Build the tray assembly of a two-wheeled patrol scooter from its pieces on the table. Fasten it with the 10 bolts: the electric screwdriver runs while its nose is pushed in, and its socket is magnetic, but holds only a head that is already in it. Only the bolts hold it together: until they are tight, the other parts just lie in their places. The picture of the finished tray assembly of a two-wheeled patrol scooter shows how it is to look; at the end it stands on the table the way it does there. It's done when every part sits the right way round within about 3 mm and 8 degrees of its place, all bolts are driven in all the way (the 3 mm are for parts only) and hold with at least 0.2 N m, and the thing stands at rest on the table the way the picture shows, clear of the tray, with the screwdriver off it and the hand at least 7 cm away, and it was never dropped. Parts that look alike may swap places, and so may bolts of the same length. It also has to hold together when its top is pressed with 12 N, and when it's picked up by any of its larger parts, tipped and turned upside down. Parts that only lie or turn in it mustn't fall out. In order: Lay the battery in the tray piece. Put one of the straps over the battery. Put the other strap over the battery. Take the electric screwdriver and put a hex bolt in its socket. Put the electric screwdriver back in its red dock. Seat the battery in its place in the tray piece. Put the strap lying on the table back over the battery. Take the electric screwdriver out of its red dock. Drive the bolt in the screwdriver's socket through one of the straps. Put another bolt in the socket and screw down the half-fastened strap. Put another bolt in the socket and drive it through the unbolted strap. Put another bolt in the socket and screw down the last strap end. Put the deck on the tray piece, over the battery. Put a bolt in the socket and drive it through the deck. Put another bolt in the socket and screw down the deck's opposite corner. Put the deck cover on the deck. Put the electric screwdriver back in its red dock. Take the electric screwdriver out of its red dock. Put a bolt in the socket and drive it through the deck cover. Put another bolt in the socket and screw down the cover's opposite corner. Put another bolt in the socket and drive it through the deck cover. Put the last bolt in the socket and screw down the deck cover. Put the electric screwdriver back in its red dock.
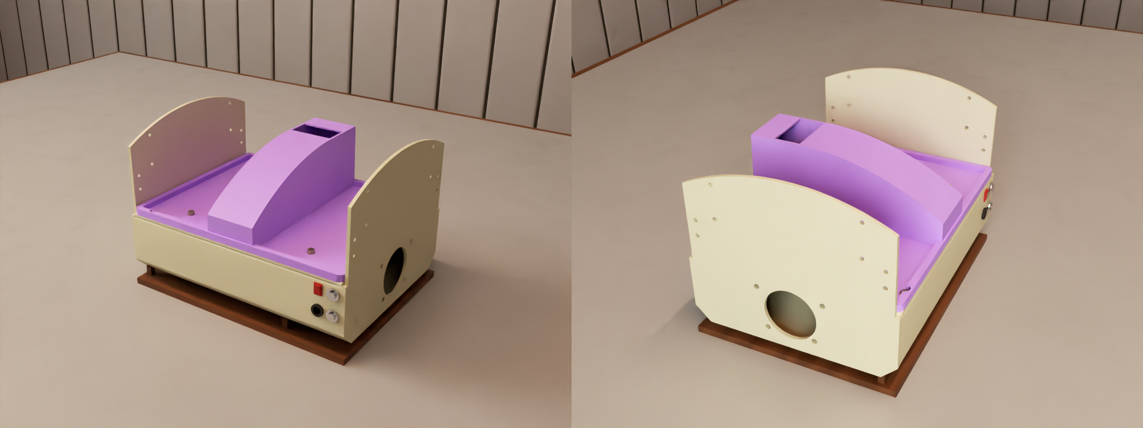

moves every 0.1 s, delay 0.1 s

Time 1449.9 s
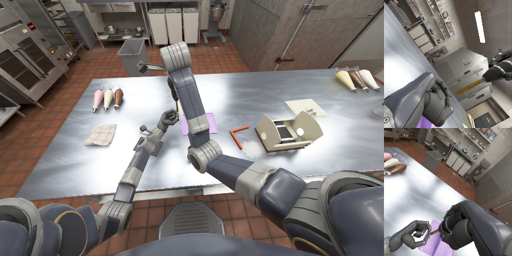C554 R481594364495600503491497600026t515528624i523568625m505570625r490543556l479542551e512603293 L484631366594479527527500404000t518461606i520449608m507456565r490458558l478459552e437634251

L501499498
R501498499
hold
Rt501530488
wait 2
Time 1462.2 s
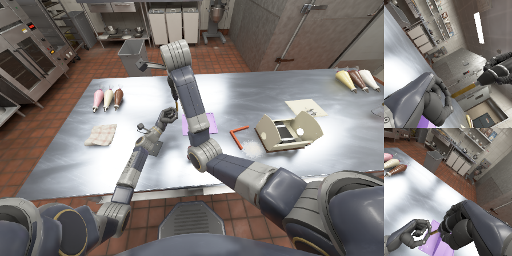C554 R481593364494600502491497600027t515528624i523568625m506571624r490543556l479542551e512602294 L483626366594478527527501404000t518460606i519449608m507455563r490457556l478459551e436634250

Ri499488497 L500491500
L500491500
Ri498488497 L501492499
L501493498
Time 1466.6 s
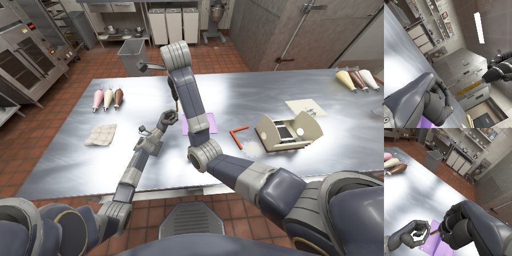C554 R481594364495600502491498600027t515528623i523569625m505571625r490543556l479542551e512602293 L483630366594478527527501404000t518460606i520450607m507456568r490458560l479460554e436634250

hold
hold
hold
Rt502530488
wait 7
Rt501530488
hold
hold
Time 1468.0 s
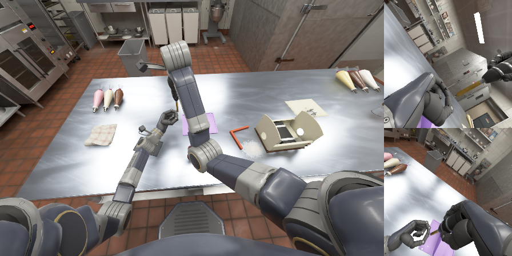C554 R481594364495600502491498600027t514528623i523569625m505571625r490543556l479542551e512602293 L483630366594478527527501404000t518460606i520450607m507456568r490458560l479460555e436634250

Rt503530488
hold
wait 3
Rm501482493
Ri498487496
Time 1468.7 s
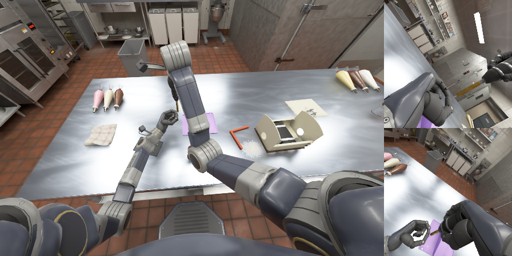C554 R481594364495600502491498600027t514528623i523569625m506571625r490543556l479542551e512602293 L483630366594478527527501404000t518460606i520450607m507456568r490458560l479460555e436634250

Rm500482493
hold
hold
hold
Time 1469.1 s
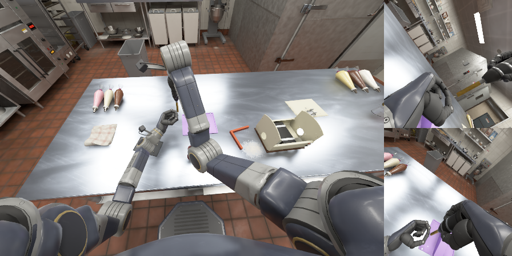C554 R481594364495600502491498600027t514528623i523568625m506571625r490543556l479542551e512602293 L483630366594478527527501404000t518460606i520450607m507456568r490458560l479460554e436634250

hold
Rt504530488
hold
hold
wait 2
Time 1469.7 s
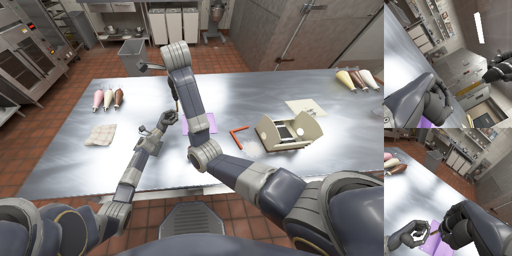C554 R481594364495600502491498600027t515528623i523568625m506571625r490543556l479542551e512602293 L483630366594478527527501404000t518460606i520450607m507456568r490458560l479460554e436634250

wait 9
Rt504530488
hold
hold
hold
hold
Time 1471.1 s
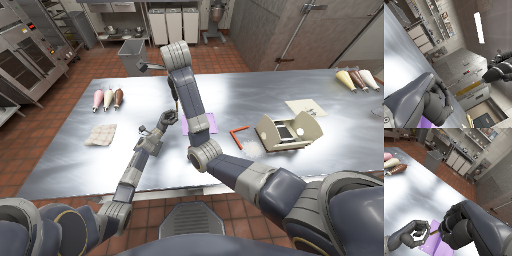C554 R481594364495600502491498600027t515528623i523569625m506571625r490543556l479542551e512602293 L483630366594478527527501404000t518460606i520450607m507456568r490458560l479460554e436634250

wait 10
Rt503530488
hold
hold
hold
hold
hold
hold
R502498499
R510498501 L498501497498503506500
R520498504 L493504495496507514500
R533498508 L488506493496510523500
R543499510 L484509491496513530500e464488510
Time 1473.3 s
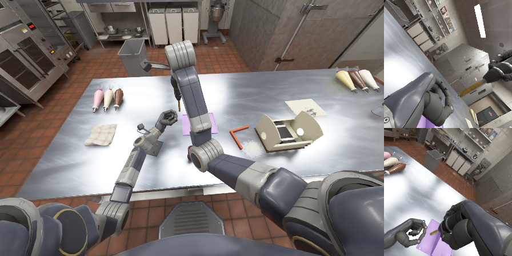C554 R487594366495600502491497600027t515528623i523569625m506571625r490543556l479542551e515603295 L481633364598493520520501402000t518460606i520450607m507456568r490458560l479460555e431633251

R547499513500500499500 L482511490496514534500
R547498514 L483511491497514535500
R547497512501500499500 L485510492500516534500
R547498510 L485510491502518533500e467473525
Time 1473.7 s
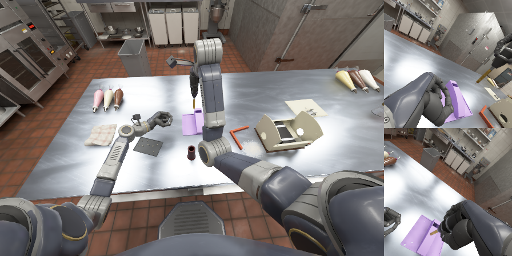C554 R508594372496600502491498600027t515528623i523569625m506571625r490543556l479542551e524604300 L473640360590543499499501400000t518460606i520450607m507456568r490458560l479460555e414625258

R548498508 L486510491505521530500
R549497505500500499500 L487511492507525526500
R549496502 L489512492508528522500
R549495500e517497508 L489511491509530518500
